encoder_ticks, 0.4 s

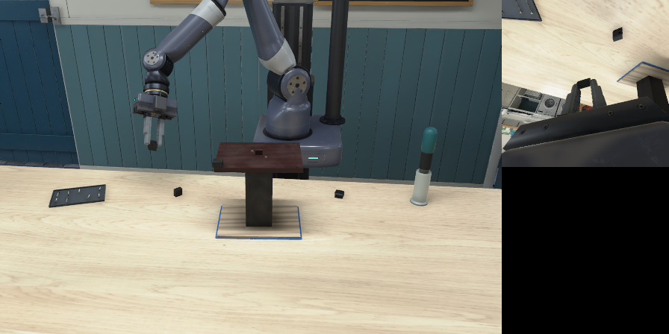R joints 62 31 98 50 46 45, 382 -348 175, 60 5 -80, -51 79 -34, 22. Torso joints 466. Base. Camera 1507 50 649, -90 -11 -43, -11 99 -1
2755,2403,3161,2620,2577,2564,22,466,0,0,2048

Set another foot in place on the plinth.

2718,2311,3312,2813,2577,2582,0,466,0,0,2048
